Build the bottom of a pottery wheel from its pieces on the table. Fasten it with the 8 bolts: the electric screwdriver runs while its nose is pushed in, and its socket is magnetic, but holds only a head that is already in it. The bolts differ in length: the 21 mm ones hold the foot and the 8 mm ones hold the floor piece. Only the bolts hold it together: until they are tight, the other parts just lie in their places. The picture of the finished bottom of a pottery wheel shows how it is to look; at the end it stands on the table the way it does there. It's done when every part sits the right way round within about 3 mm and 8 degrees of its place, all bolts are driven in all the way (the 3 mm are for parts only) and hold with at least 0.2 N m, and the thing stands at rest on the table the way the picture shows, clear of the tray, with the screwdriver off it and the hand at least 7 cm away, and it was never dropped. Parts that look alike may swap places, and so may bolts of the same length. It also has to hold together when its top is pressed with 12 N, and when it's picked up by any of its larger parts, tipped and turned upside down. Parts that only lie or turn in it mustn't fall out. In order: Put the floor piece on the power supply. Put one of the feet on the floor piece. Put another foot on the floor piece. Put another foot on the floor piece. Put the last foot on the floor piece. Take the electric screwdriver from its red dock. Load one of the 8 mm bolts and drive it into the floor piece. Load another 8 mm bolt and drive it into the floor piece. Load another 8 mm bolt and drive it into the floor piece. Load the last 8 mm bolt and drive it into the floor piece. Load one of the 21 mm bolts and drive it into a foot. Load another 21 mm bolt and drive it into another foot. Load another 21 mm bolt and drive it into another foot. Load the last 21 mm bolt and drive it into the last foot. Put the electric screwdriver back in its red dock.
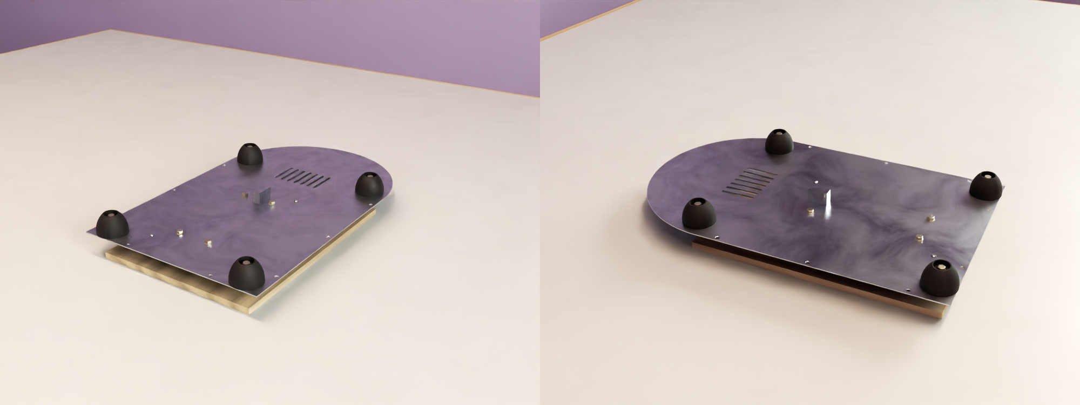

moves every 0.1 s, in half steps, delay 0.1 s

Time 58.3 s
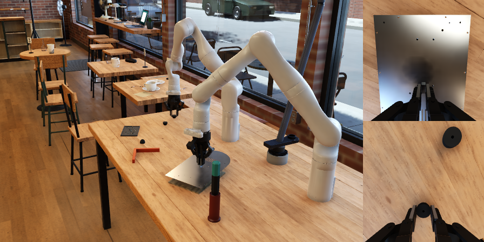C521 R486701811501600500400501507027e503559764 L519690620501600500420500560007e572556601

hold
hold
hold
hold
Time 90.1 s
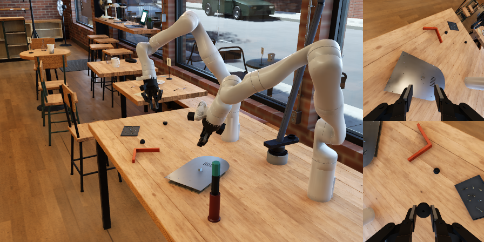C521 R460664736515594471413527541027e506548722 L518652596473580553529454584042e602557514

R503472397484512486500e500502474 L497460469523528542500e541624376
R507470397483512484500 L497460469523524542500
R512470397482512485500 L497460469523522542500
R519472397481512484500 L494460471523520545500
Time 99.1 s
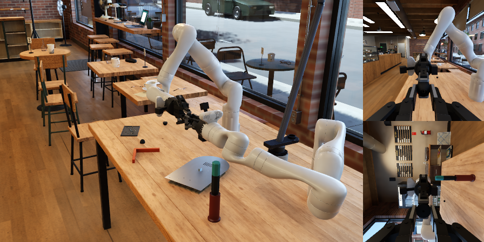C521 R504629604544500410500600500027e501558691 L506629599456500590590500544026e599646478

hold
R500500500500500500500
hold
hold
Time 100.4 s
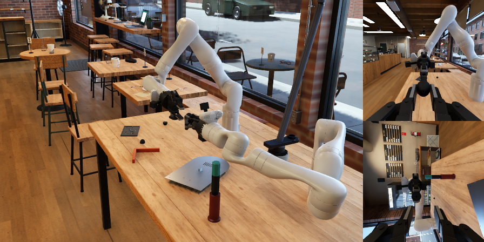C521 R497632619543515411493599513042e505552699 L506629599456500590590500544026e599646478

R454534594540498520500 L514516470489498490500
R453536592539500518500 L515532472479498480500
R453536595538500519500 L512546478471500471500
R454534597537500517500e521488504 L510556482465498465500
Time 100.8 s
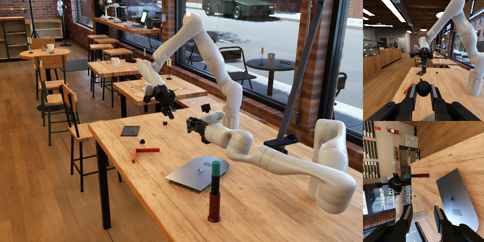C521 R486640642539547421479588543042e511546704 L508633595456510589589496545026e605637475

R454534597537498517500 L507562481461496463500
R455536595534498517500 L508566483459494464500
R455534595534498517500 L508566483459492464500
R456534597533500515500 L508566483459490464500
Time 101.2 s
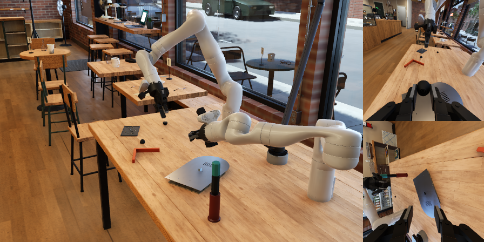C521 R476648662532570435469572563042e514545705 L510646591461544581586486549026e605604480

R459534598530500514500 L507564484457488465500
R463538600530500514500 L508564483457488465500
R467536600527498514500e497502495 L508562483457488468500e447396608
R470534600527498514500 L508564483455486469500
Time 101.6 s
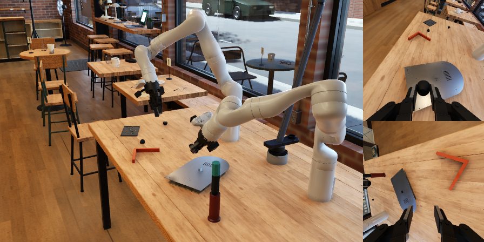C521 R468655684523585452463553576042e514544707 L512660587471574560577481561026e597576498

R473534601526500512500 L508564486456486471500
R478534602523500511500 L508562486454484472500
R483534607523500511500 L508560486455484473500
R489534605522500510500 L506556491458486477500
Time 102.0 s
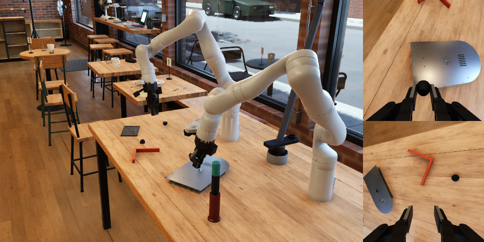C521 R462662705516593468459536584042e513545708 L514674584486594532566485574026e584562522

R496534604520500509500 L505550492462486481500e431502594
R502534602520500509500 L503540498470490486500
R509532602517500508500e495502510 L502526499478494490500
R514532604517500508500 L503514501
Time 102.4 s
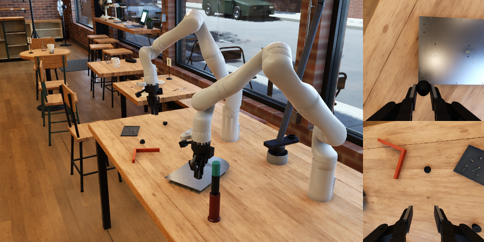C521 R461670728509598482457520588042e511545711 L515684582498600505557497582026e571561541

R520532605516500507500
R524530600513500506500
R527528601510500505500
R527528598510500505500
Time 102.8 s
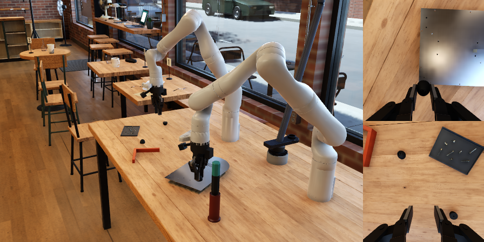C521 R465676750504600492456509589042e509546716 L515686582500600500556500583026e568561545

R525530595509500504500
R522532585507500503500
R521532572504500502500
R517534558504500502500
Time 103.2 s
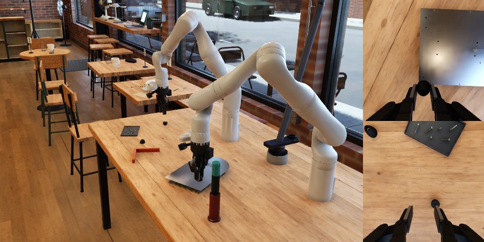C521 R471683770502600498456503590042e505548726 L515686582500600500556500583026e568561545

R512532542e478518525
R505532520
R500524507
R500514500
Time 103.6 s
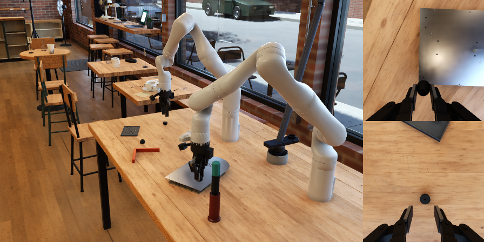C521 R474689779501600499456501590042e501552732 L515686582500600500556500583026e568561545

hold
hold
hold
hold
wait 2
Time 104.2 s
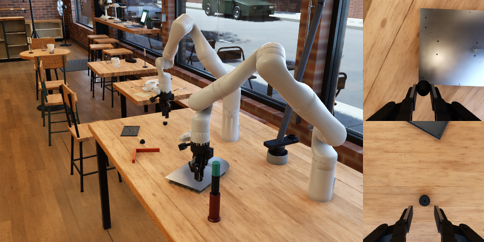C521 R473691779501600499456501590042e500553733 L515686582500600500556500583026e568561545

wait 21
R498506501 L498508501498500501500
R498516501 L499524503493500504500
R499526503 L499536503493500507500
R499530503 L500534500493500507500
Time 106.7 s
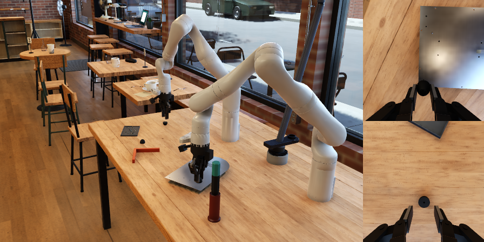C521 R473694779501600499456501590042e499553734 L515689582498600497556503583026e567562547

R498530501 L499526498
R500524500 L501518502
R500518500 L502510499
R499512498 L500506500
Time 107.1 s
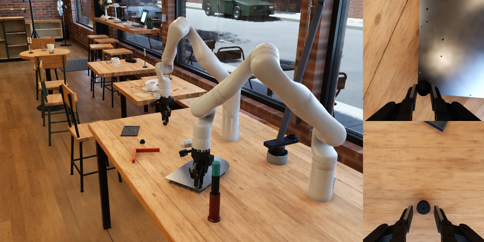C521 R473699780501600499456501590042e496557736 L515694582496600495556507583026e565563550

R500508500 L500504500
R501506502 L500504500
R500504500500500500460 L500502500
R502502499500500500460 L500502500
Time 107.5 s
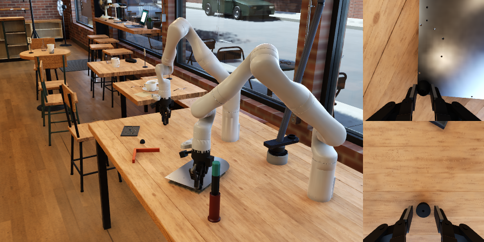C521 R473701780501600499456501590042e495558737 L515695582496600495556507583026e564563550

R500500500500500500460 L500502500
R500500500 L500502500
R499500498500500500490 L500502500
R500500500500500500490
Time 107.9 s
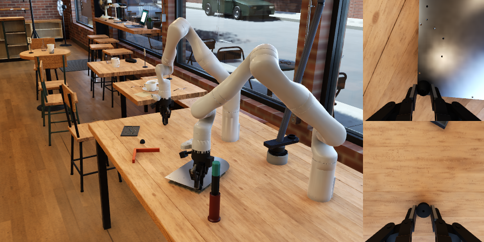C521 R473701780501600499456501590027e495558737 L515695582496600495556507583026e564563550

R500500500500500500490
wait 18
L500502500500500500516
hold
hold
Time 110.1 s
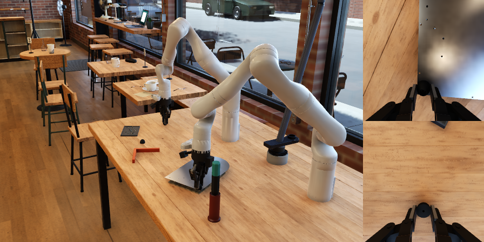C521 R473701780501600499456501590027e495558737 L515695582496600495556507583026e564563550

hold
hold
R500486500 L500484500
R500462500 L500462500
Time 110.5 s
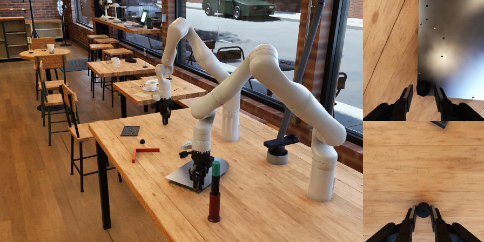C521 R473701780501600499456501590027e495558737 L515696582496600495556507583042e564564550

R495436491494500499500 L499436498504504502500
R492422475487500494500e538468493 L503422498509512504500
R488424453482500490500 L502414496517518508500
R485438437481500488500 L503412493526522512500
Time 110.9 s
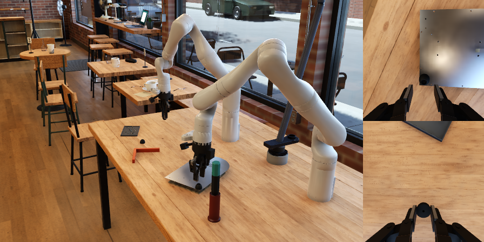C521 R472690777502600495456505590027e501552735 L515684582494600498559505581042e572558547

R481454423478500488500 L504416491533520515500e588486402
R477464416479500489500 L502420492538518519500
R475470410479500489500 L502426492540518523500
R474472401477498489500 L502428492542518523500
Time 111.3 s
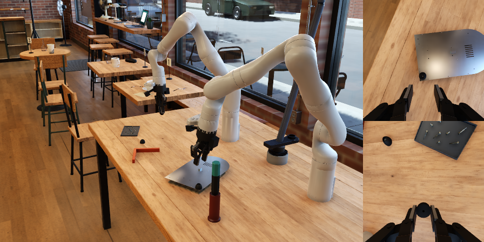C521 R468678762509598482457521588027e503550731 L516666581484596521570497571042e589553529

R473470399477500489500 L503430493543516525500
R477470397477500489500 L503432493545514527500
R480470395477500489500 L501434494546514528500
R486470396477500489500 L500436496546514528500
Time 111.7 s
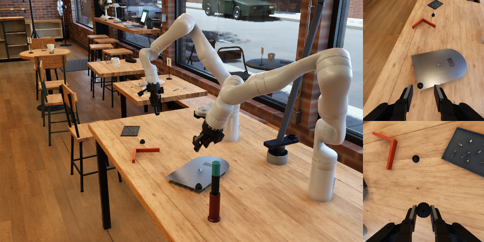C521 R463672741517593467459537583027e501551728 L516651579471582550579491561042e607562506

R491468398477500489500 L497438499546512528500
R498468398478500490500e492506484 L493440507545510531500
R503468397476500491500 L491444515545508531500
R509468396475500490500 L488454526545508531500
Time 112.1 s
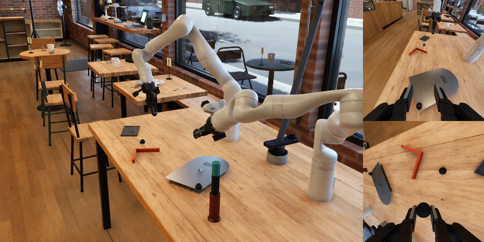C521 R461665719524585453463553576027e499553725 L516637579461555574586492551042e616586485

R514468400477502489500 L483464534545506531500
R521468400477500489500 L482478539544504529500
R524466401478500490500 L482488539540502527500
R527466403478500490500e505496481 L484496531532502522500
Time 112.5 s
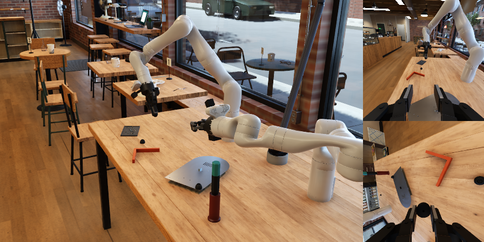C521 R464658697530574439468568566027e499553722 L513630586457520588589497545042e614619474

R532466403477500489500 L490500522521502515500
R535466404477502489500 L494500509511500507500
R539466406477502489500 L498498504
R541466407478500490500
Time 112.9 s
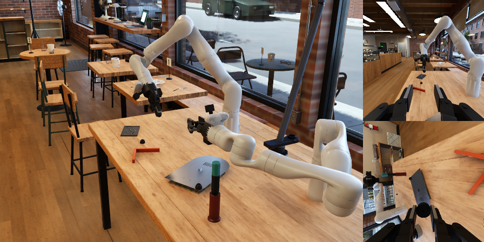C521 R470651676536560429474580554027e501552718 L510629591456500590590500544042e609642475

R542466408478500490500
R544466407477500489500
R543466410478502488500e505500478
R545468409478500488500
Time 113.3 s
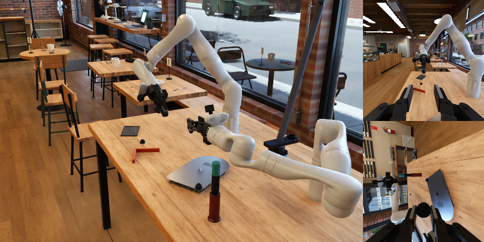C521 R478644658539547421479588542027e502551715 L510629591456500590590499544042e608642475

R542466408478500490500
R544468407478502490500
R545468409478502490500
R543474410478502490500
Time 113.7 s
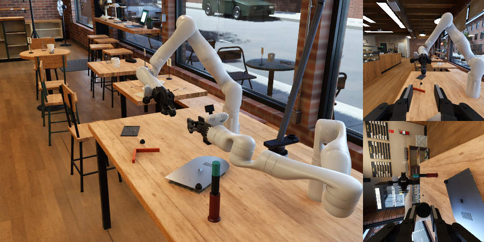C521 R487637639543531415486595527027e503551710 L510629591456500590590499544042e608642475

R542478411479500489500
R540482417479500489500
R536486424482502490500e486520462
R531494436486502492500
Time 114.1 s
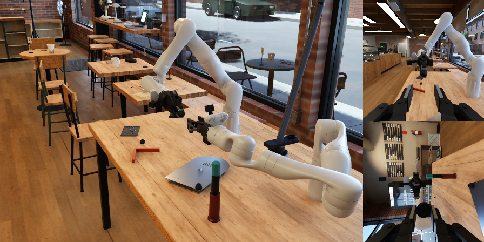C521 R496631619545514412494599512027e501554704 L510629591456500590590499544042e608642475

R527498448487502494500
R518500461491502496500
R514500473493500497500
R506500487
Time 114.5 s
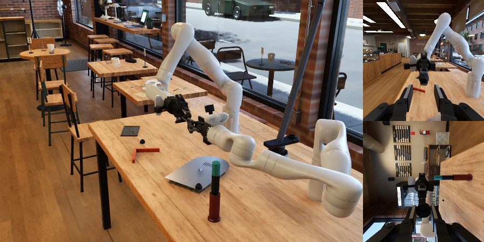C521 R503629605544501410500600501027e498558697 L510629591456500590590499544042e608642475

hold
hold
hold
hold
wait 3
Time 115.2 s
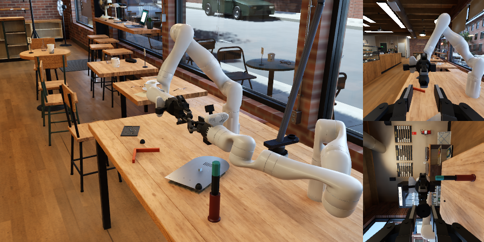C521 R504629604544500410500600500027e498559696 L510629591456500590590499544042e608642475

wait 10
L496502509
L492502521501500502500
L489502532
L486500530
L490500525
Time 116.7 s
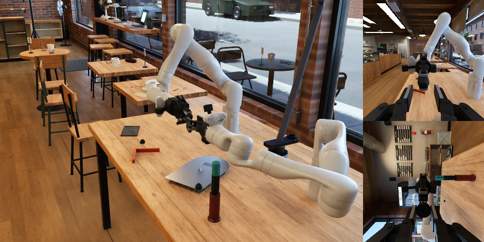C521 R504629604544500410500600500027e498559696 L508629594456499590590500544042e605643476

L492500517
L494500513
L496500509
L498502504
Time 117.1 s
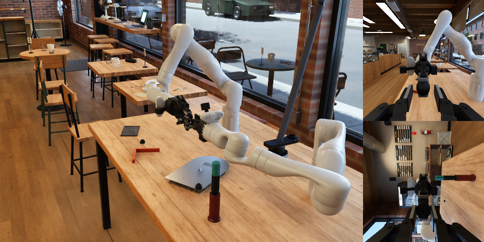C521 R504629604544500410500600500027e498559696 L507629599457499590590500543042e601642477

hold
hold
L500500500500500500460
L500498500500500500460
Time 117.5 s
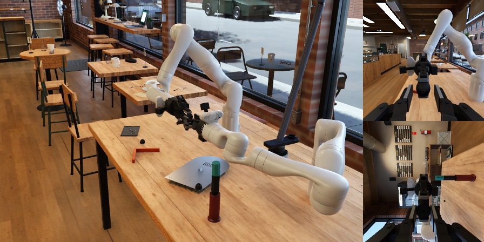C521 R504629604544500410500600500027e498559696 L506630599456499590590500544042e600642477

L500498500500500500462
hold
hold
hold
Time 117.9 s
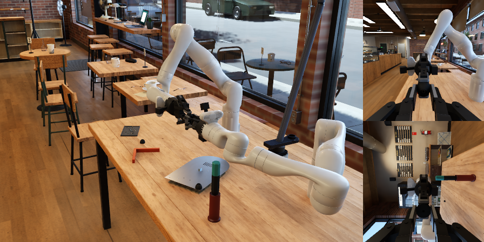C521 R504629604544500410500600500027e498559696 L506629599456499590590500544026e600642477

hold
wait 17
R499500498500500500515
hold
hold
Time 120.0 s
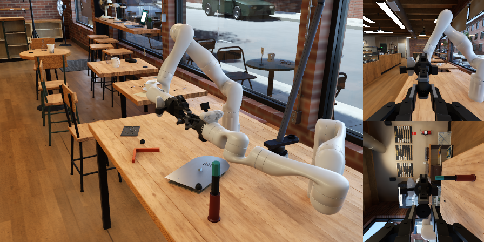C521 R504629603544500410500600500039e498559696 L506629599456499590590500544026e600642477

hold
R499500503
R491500520
R481502542
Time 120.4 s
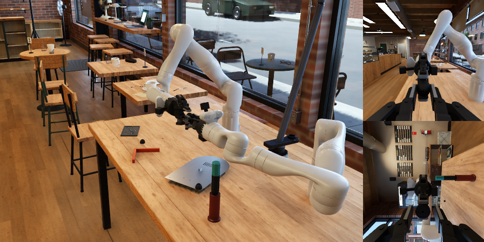C521 R504629604545500410500600500042e498559696 L506629599456499590590500544026e600642477

R469508561509500504500
R463518570521500511500
R455528577528500515500
R452540583533500515500 L502502499
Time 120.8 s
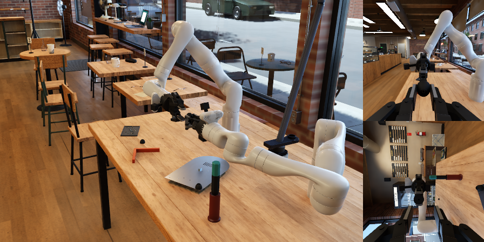C521 R497632617544510411495599509042e499556702 L506629599456499590590500544026e600642477

R450546587534500517500 L508506490496500498500
R453548588534498517500 L519512481492500495500
R452550586535498519500e519486505 L531526490480500491500
R451550584535500519500 L540542511467500485500
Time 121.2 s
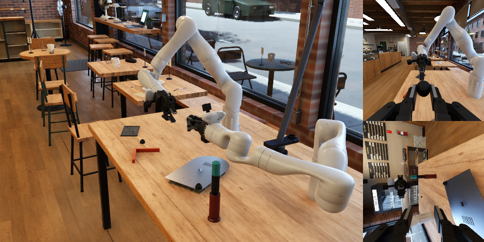C521 R487642636541536416484593532042e503551708 L509631597456504590590499544026e603639476

R452550586537500517500 L546554528458500481500
R450550587537498517500 L547562535453500477500
R452550586535498516500 L548566541452500475500
R454552585534500517500 L547564542449500475500
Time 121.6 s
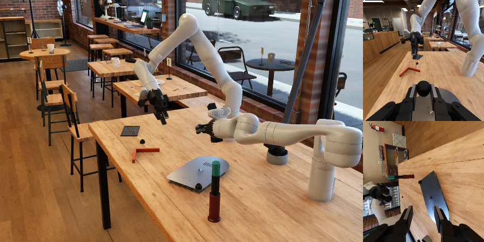C521 R477653654535560428474580554042e506549709 L519643603460537584590500543026e606607479

R452552586535500519500 L547564539450500476500
R452550586537498517500 L547562539450500476500
R455546579534498517500 L545560536451500478500
R457546576533500515500e501504478 L541554533454500479500
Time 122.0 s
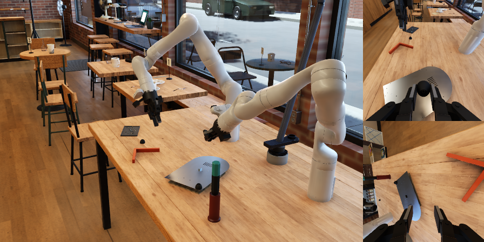C521 R467663673527579445465561571042e506549708 L529657612470570565590499543026e600567504

R459542570530500514500 L540550531458498481500
R461538566527500514500 L535546530461498482500e471436644
R463536562527500514500 L533542527463500483500
R465536561527500514500 L532542525465500484500e459482609
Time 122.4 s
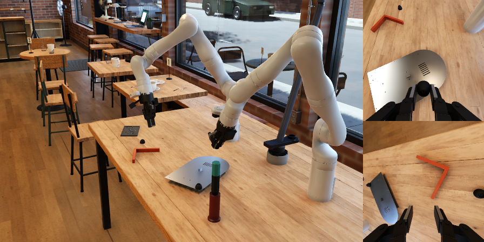C521 R459672688518591462460542582042e505550706 L537668618481589541590499544026e593547537

R465536561526498512500 L532544525465500484500
R463536562526498512500 L529546524465500484500
R463540562527500514500 L526548519466500486500
R465542561527500514500 L520548514468502487500
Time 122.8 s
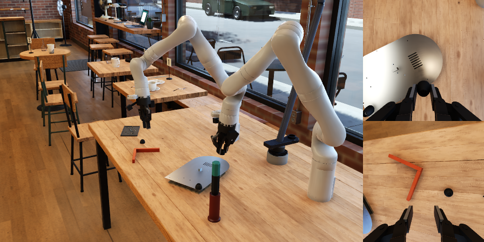C521 R452679700512597478457525587042e504552702 L542676622491597521590499544026e584546559

R472544550523500511500 L512542509474502488500
R478542537521500511500 L507532503480500491500
R489538521517500508500 L503518501
R495530508511498507500e498514466 L502508499497500499500
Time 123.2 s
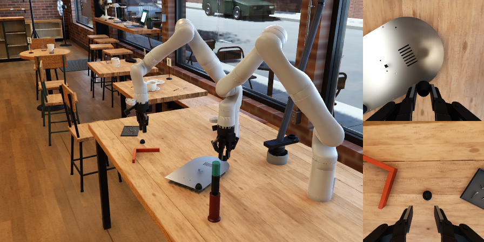C521 R445688712503600496456505590042e501556698 L545685624500600501590500544026e574550575

R500518500 L502502499
R499506498503500501500
hold
hold
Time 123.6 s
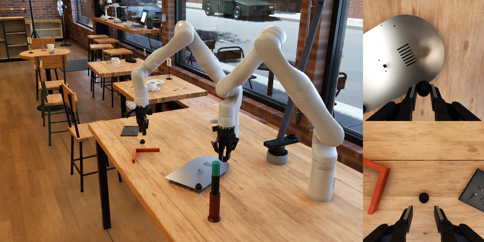C521 R445691712501600499456501590042e500558693 L546686624500600500590500544026e574551576

hold
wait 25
R500512500 L500508500
R498528501 L500520500
R499540503500500500500 L501528502
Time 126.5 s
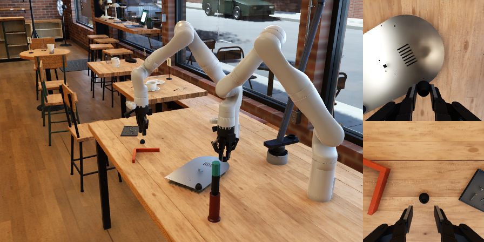C521 R445692712501600499456501590042e500558693 L545686624500600500590500544026e574551576

R497538502 L499528503
R498534501 L500526500
R502528499 L502522499
R501518502 L502514499
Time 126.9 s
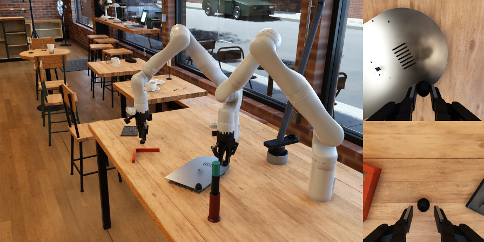C521 R445700712501600499456501590042e495562693 L545692624500600500590500544026e570554578

R501512502 L500510500
R500508500 L500508500
R499506498500500500460 L500506500
R500504500500500500460
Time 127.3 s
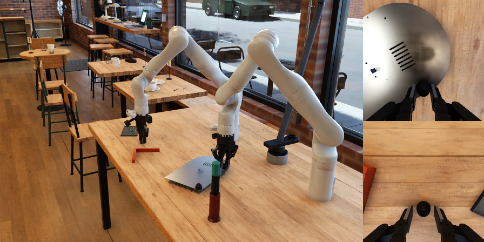C521 R445703712501600499456501590042e494564693 L546695624500600500590500544026e569555579

R499500498500500500460 L500502500
R500500500500500500472
L500502500
L500502500
